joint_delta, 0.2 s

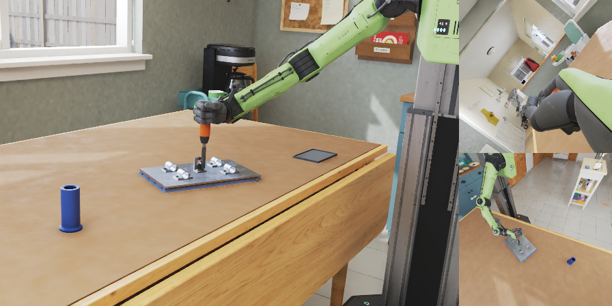R joints -8 51 56 50 137, 479 -492 195, 64 77 0, 76 -64 9, 0, tips 35 65 102, 20 40 66, 5 39 66, -9 35 60. Torso joints 744. Base. Camera 1672 338 466, -81 -53 -25, -56 83 5

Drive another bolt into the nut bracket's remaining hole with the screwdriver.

R504493492501501500t499500500i501508492m500508494r499507493 B500500500
